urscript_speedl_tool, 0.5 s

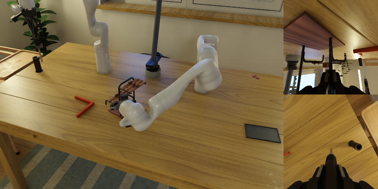R -611 503 1353, -1 100 0, -60 -1 80, 30. L -110 718 977, -30 42 86, -95 0 -32, 6. Camera 814, 0 57 82, 100 1 0

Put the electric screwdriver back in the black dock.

speedl(in_tool([0.004, 0.222, -0.015, 0.01, 0.00, 0.16]), a=5) # right
rq_move(194) # right
speedl(in_tool([0.000, 0.000, 0.000, 0.00, 0.00, 0.00]), a=5) # left
rq_move(255) # left
